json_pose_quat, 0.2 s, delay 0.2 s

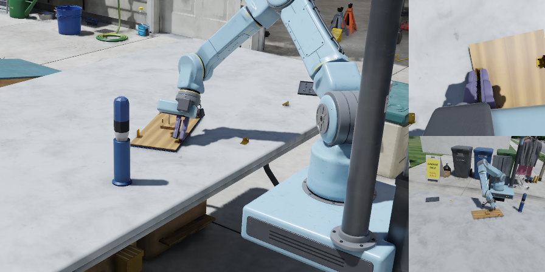R 549 -31 29, -15 50 -85, 92 38 6, 6. Base. Camera -468 1252 680, 55 -75 -37, -80 -60 4
{"arm": {"position": [0.549, -0.031, 0.029], "rotation": [0.209, -0.527, -0.805, -0.176], "gripper": 0.006}, "base": [0.000, 0.000, 0.000]}

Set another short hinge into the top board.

{"arm": {"position": [0.548, -0.032, 0.051], "rotation": [0.209, -0.527, -0.805, -0.177], "gripper": 0.008}}
